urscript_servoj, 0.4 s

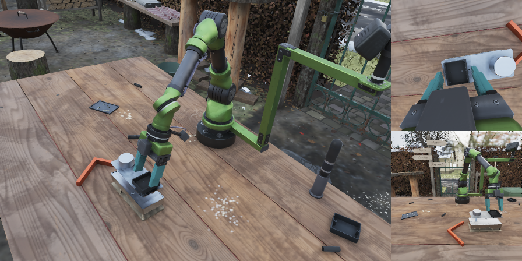R joints -21 20 5 105 -25 44 19, 436 175 135, 32 3 -95, 7 -100 0, 69. Camera 760 763 756, -53 -63 -56, -79 60 7
servoj([-0.3620, 0.3566, 0.0857, 1.8274, -0.4345, 0.7735, 0.3280])
rq_move(67)

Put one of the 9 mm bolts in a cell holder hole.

servoj([-0.1833, 0.2299, 0.0895, 1.9190, -0.3277, 0.6837, 0.0942])
rq_move(92)
